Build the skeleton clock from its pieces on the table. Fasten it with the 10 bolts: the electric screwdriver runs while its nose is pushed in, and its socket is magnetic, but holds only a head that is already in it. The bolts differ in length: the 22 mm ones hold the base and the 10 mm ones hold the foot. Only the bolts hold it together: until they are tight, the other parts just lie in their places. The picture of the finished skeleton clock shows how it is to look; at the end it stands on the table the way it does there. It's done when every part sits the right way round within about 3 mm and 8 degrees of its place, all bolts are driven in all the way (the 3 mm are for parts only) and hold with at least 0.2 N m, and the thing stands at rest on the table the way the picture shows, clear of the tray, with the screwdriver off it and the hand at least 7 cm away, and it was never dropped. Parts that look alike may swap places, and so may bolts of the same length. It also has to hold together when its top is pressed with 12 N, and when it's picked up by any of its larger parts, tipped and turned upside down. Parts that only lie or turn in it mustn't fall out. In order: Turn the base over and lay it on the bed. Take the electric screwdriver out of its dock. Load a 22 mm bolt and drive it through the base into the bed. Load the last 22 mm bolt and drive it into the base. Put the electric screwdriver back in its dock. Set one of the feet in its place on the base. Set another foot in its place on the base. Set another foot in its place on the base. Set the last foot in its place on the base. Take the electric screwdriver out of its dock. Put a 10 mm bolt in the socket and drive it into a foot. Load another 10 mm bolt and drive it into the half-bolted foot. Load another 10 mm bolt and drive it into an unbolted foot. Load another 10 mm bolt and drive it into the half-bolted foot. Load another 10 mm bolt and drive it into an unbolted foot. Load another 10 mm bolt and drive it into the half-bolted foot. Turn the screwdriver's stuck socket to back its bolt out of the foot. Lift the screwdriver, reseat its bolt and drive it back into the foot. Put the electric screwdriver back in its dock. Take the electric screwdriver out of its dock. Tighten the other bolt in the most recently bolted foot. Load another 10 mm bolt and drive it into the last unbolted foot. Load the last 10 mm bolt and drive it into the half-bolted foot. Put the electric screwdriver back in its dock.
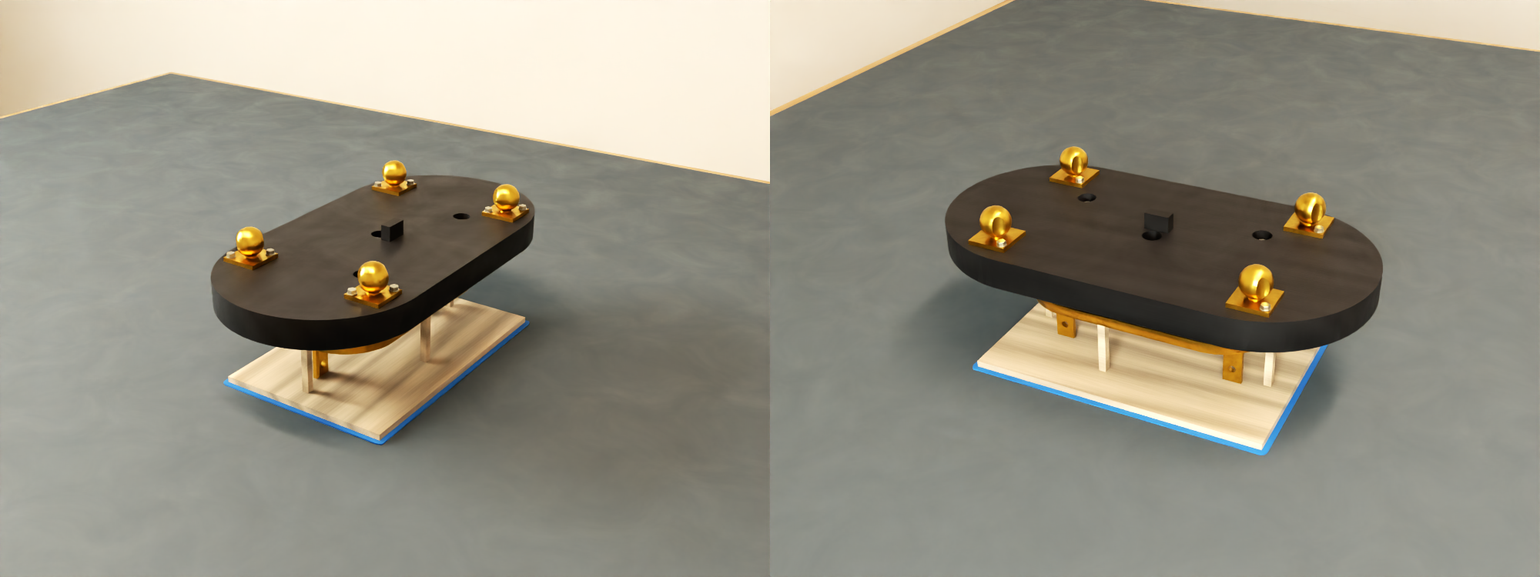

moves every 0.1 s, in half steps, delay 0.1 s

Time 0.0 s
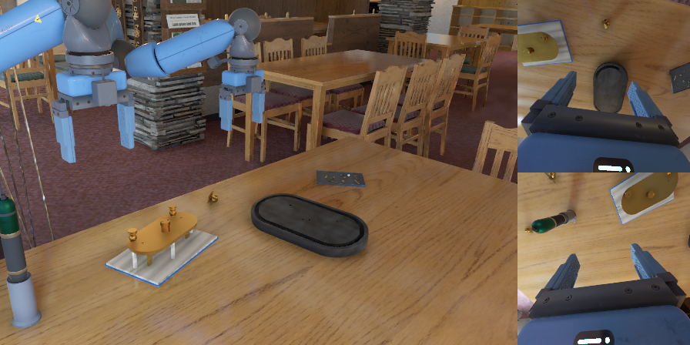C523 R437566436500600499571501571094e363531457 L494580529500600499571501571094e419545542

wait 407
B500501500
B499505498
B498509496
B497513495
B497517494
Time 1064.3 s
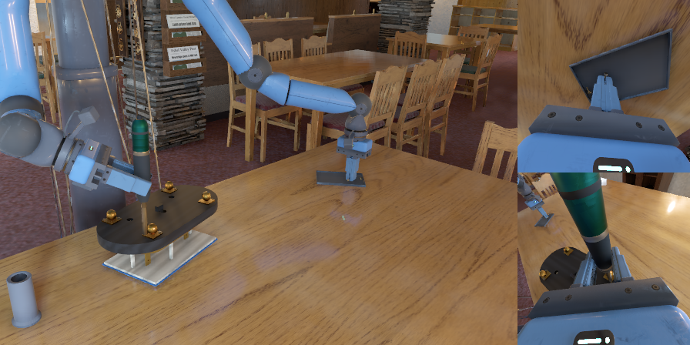C523 R452588453588544515517500401030e368573516 L579639588501600499419501558002e502559589

hold
hold
hold
hold
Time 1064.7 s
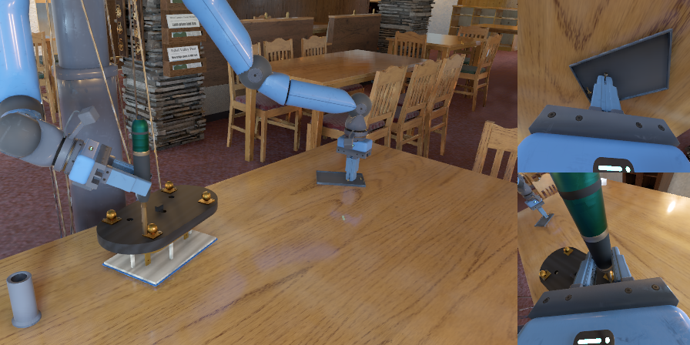C523 R452588453588544515517500401030e368573516 L579639588501600499419501558002e502559589

hold
hold
hold
hold
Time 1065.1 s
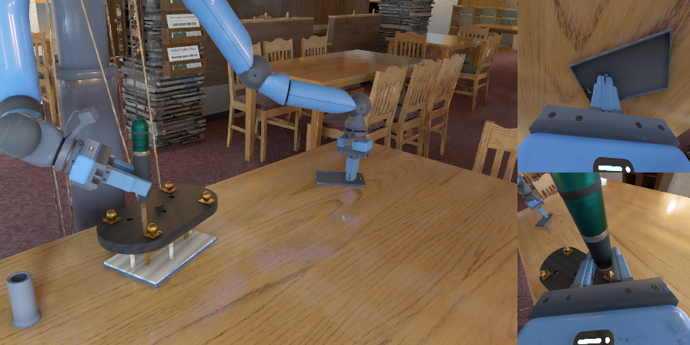C523 R452588453588544515517500401030e368573516 L579639588501600499419501558002e502559589

hold
hold
hold
hold
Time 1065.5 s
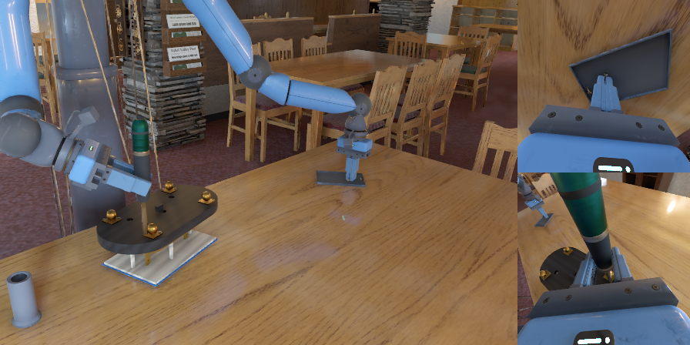C523 R452588453588544515517500401030e368573516 L579639588501600499419501558002e502559589

hold
hold
hold
R503500506
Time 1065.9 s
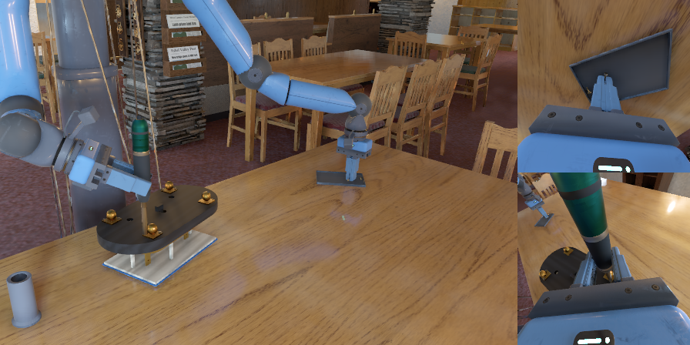C523 R452588453588544515517500401030e368573516 L579639588501600499419501558002e502559589

hold
R501500504
R498500502500500498500
hold
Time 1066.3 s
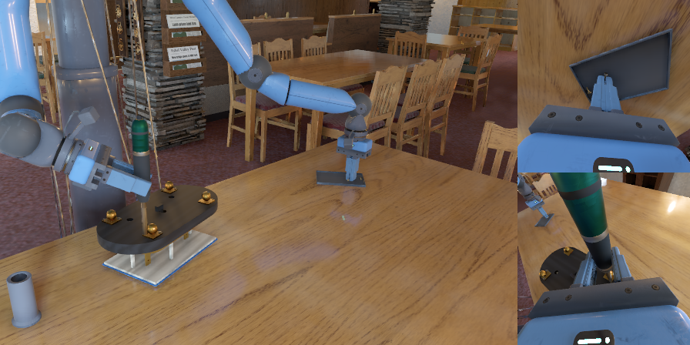C523 R452588453588544516517501401030e368573516 L579639588501600499419501558002e502559589

hold
hold
R500500502
R498502502498498498500
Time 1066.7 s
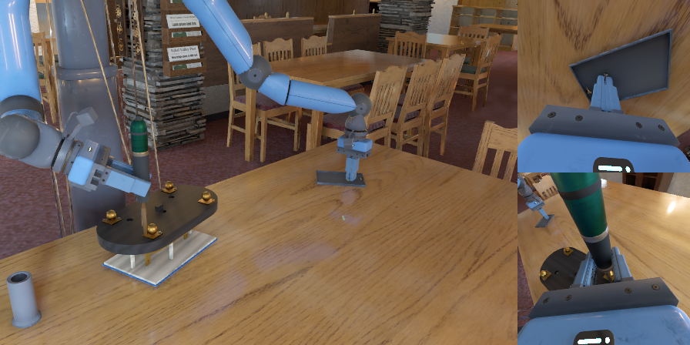C523 R452588453589543516517501401030e368573516 L579639588501600499419501558002e502559589

hold
hold
hold
R499500504498500498500
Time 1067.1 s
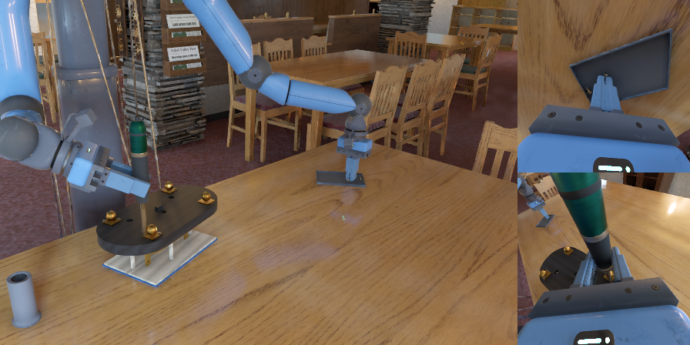C523 R452588452589543516518501402030e368573516 L579639588501600499419501558002e502559589

R499502504
hold
hold
R501500504
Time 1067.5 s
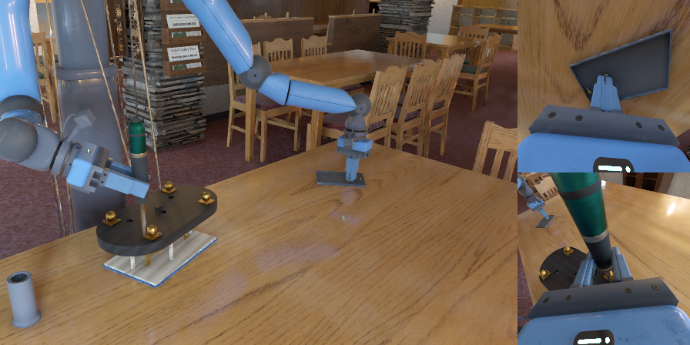C523 R451588452589542516517501401030e368573516 L579639588501600499419501558002e502559589

hold
hold
hold
hold
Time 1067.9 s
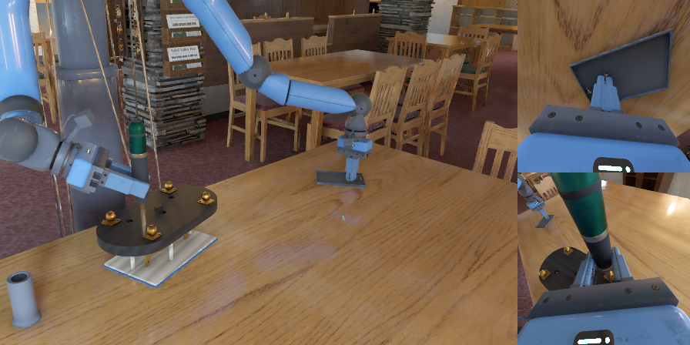C523 R451588452589542516517501401030e368573516 L579639588501600499419501558002e502559589

hold
hold
hold
hold
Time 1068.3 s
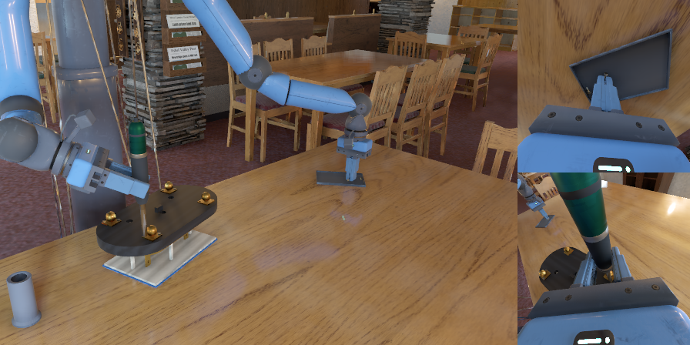C523 R451588452589542516517501401030e368573516 L579639588501600499419501558002e502559589

hold
hold
hold
hold
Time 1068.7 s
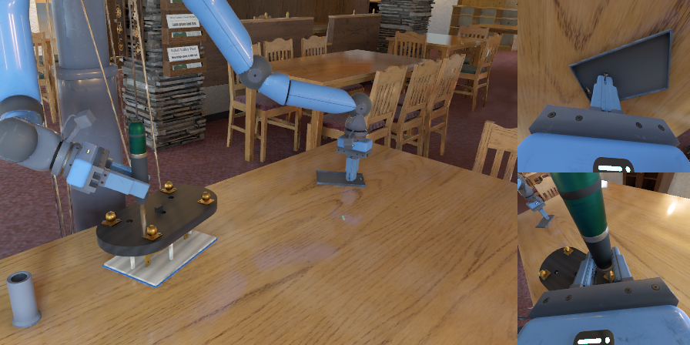C523 R451588452589542516517501401030e368573516 L579639588501600499419501558002e502559589

hold
hold
hold
hold
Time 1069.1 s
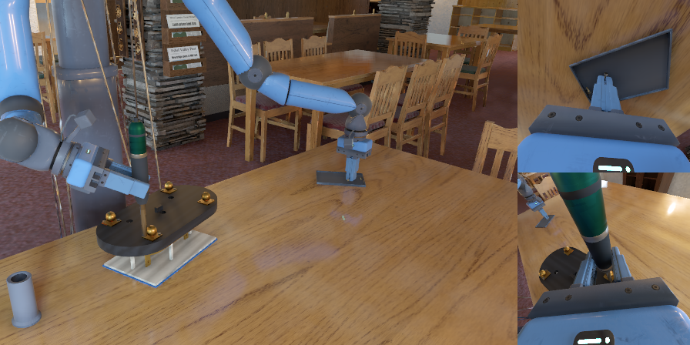C523 R451588452589542516517501401030e368573516 L579639588501600499419501558002e502559589

hold
hold
hold
hold
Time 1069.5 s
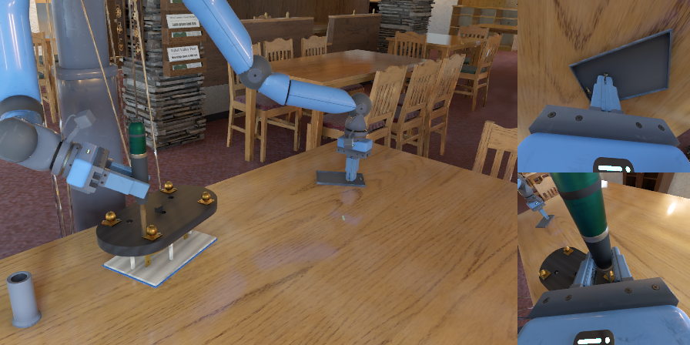C523 R451588452589542516517501401030e368573516 L579639588501600499419501558002e502559589

hold
hold
hold
hold
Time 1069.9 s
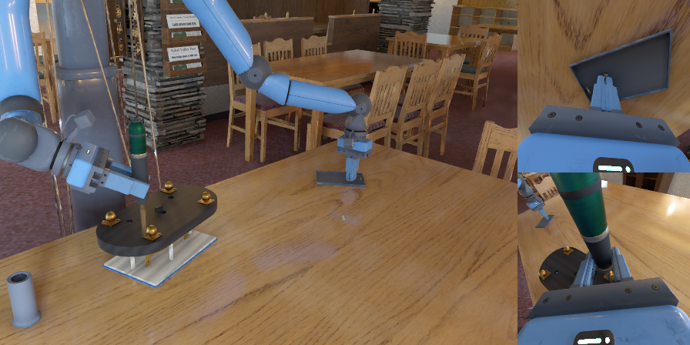C523 R451588452589542516517501401030e368573516 L579639588501600499419501558002e502559589

hold
hold
hold
hold
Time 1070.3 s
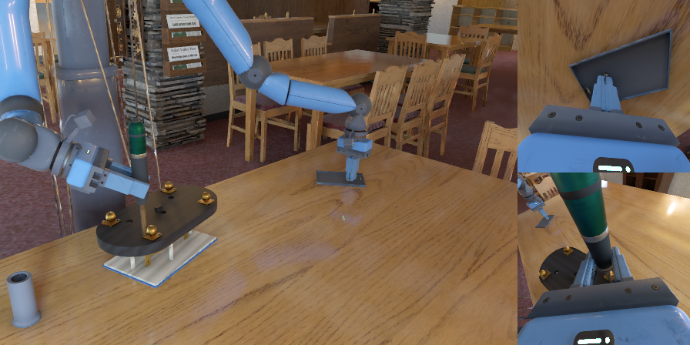C523 R451588452589542516517501401030e368573516 L579639588501600499419501558002e502559589

hold
hold
hold
hold
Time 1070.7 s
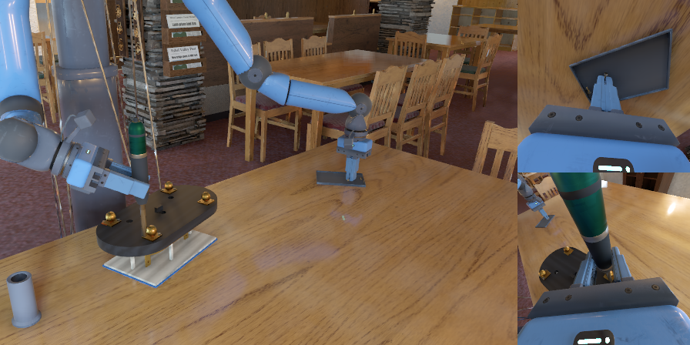C523 R451588452589542516517501401030e368573516 L579639588501600499419501558002e502559589

hold
hold
hold
hold
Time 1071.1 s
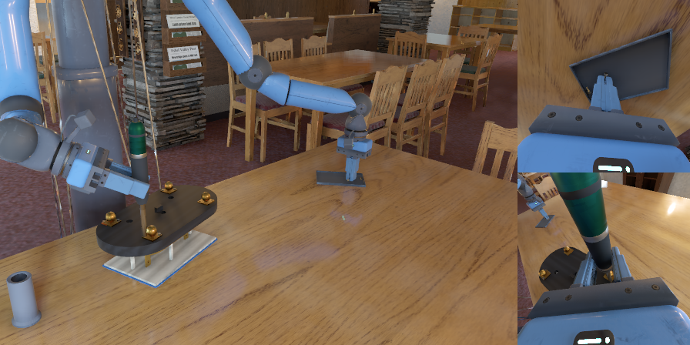C523 R451588452589542516517501401030e368573516 L579639588501600499419501558002e502559589

hold
hold
hold
hold
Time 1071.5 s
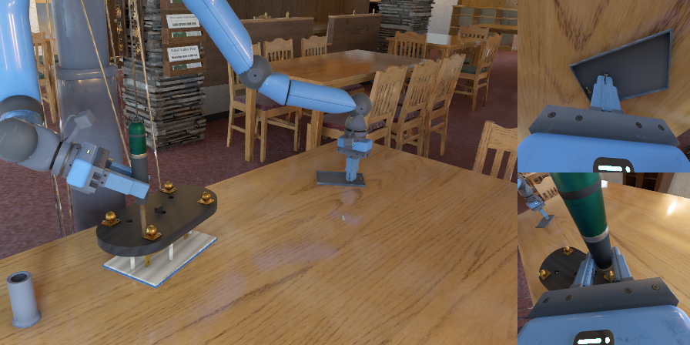C523 R451588452589542516517501401030e368573516 L579639588501600499419501558002e502559589

hold
hold
hold
hold
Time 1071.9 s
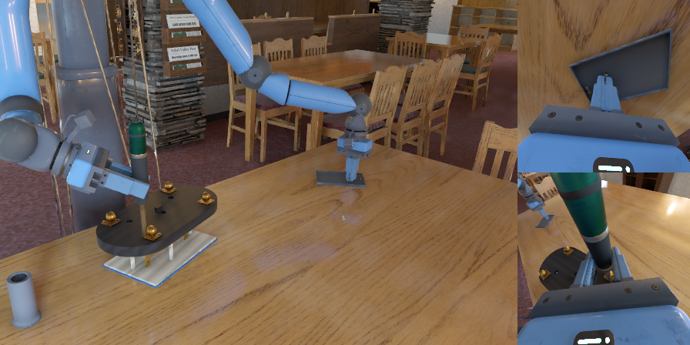C523 R451589452589542516517501401030e368573516 L579639588501600499419501558002e502559589

hold
hold
hold
hold
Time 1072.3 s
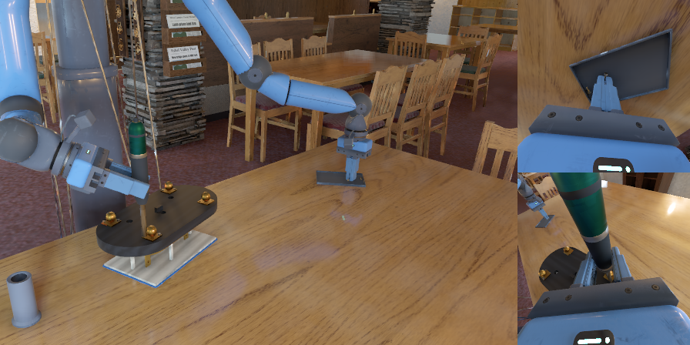C523 R451589452589542516517501401030e368573516 L579639588501600499419501558002e502559589

hold
hold
hold
hold
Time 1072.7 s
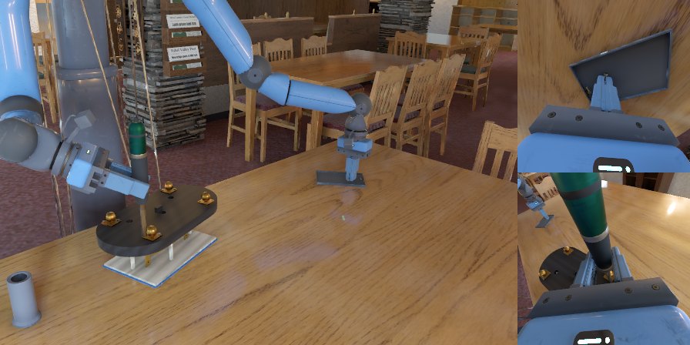C523 R451589452589542516517501401030e368573516 L579639588501600499419501558002e502559589

hold
hold
hold
hold
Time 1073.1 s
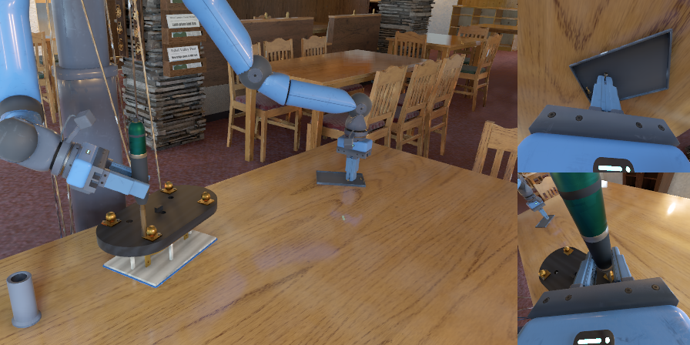C523 R451589452589542516517501401030e368573516 L579639588501600499419501558002e502559589

hold
hold
hold
hold
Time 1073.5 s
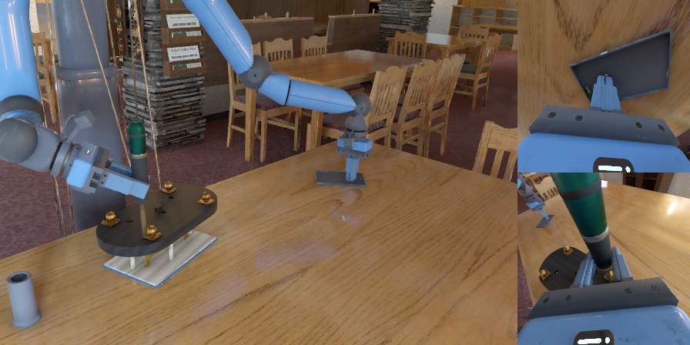C523 R451589452589542516517501401030e368573516 L579639588501600499419501558002e502559589

hold
hold
hold
hold
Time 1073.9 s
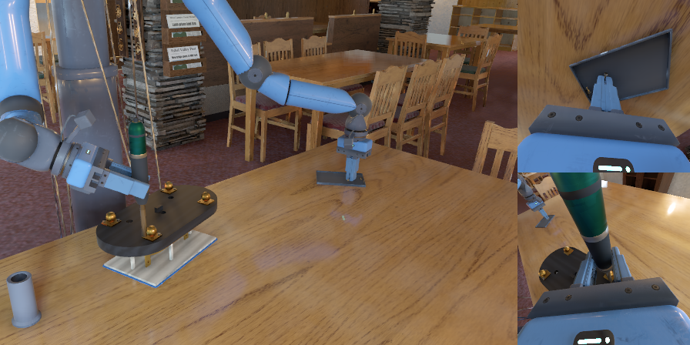C523 R451589452589542516517501401030e368573516 L579639588501600499419501558002e502559589

hold
hold
hold
hold
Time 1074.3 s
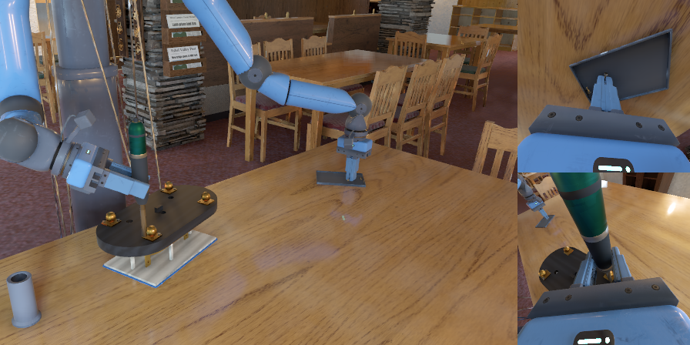C523 R451589452589542516517501401030e368573516 L579639588501600499419501558002e502559589

hold
hold
hold
hold
